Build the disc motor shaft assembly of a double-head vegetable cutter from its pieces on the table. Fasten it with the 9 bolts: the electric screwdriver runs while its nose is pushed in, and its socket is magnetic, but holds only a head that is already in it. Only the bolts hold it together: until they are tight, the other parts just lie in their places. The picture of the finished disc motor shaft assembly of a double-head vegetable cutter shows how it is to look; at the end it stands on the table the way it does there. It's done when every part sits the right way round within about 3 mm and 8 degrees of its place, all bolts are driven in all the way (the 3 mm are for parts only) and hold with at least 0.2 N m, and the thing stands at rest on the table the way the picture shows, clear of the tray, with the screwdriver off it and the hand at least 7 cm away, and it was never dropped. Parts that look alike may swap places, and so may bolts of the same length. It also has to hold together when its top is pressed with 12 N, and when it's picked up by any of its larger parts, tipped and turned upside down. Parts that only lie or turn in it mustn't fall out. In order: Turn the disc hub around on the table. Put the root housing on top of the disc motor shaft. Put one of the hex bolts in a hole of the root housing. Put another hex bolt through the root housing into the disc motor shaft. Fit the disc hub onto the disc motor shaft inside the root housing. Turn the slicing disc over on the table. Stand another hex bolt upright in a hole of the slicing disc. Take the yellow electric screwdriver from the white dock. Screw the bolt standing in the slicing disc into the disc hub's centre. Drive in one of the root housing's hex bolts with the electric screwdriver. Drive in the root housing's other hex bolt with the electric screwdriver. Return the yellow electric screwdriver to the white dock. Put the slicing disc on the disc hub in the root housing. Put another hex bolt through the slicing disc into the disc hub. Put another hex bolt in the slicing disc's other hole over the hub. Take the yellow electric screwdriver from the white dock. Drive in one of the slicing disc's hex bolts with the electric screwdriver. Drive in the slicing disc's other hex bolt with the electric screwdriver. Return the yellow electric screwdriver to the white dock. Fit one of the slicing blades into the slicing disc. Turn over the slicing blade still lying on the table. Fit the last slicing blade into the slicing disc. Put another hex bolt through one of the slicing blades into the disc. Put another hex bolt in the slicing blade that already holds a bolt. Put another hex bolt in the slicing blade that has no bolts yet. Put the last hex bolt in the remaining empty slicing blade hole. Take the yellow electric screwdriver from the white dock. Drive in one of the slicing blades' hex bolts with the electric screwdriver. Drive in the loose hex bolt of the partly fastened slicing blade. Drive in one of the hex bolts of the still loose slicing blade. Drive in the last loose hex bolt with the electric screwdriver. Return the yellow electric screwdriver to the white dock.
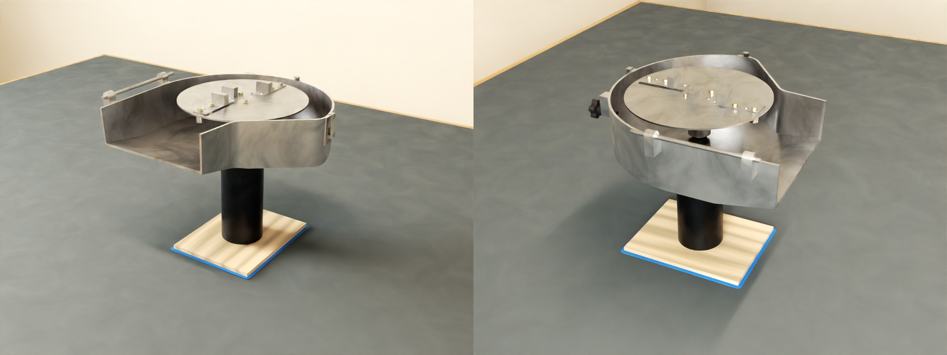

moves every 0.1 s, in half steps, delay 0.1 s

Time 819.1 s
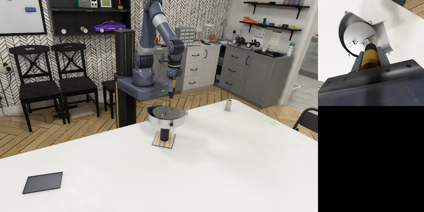C528 R520617522499600501533500594036e487511584

hold
hold
R498508500
hold
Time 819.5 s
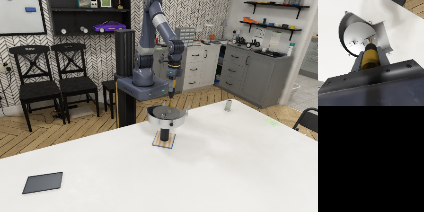C528 R520617522499600501533500594036e487511584

R498506500
hold
hold
hold
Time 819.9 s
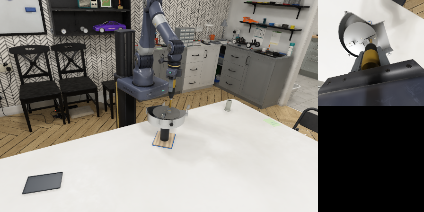C528 R520617522500600500533500594036e487511584

R500506500
hold
hold
hold
